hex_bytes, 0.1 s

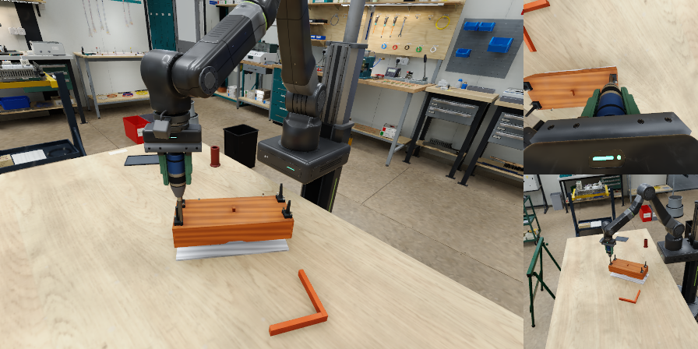R -169 303 518, -1 100 -1, -98 -1 -18, 36. Base. Camera 552, 3 48 88, 100 -7 0

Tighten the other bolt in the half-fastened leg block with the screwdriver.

8078057FA800800800C24800800800
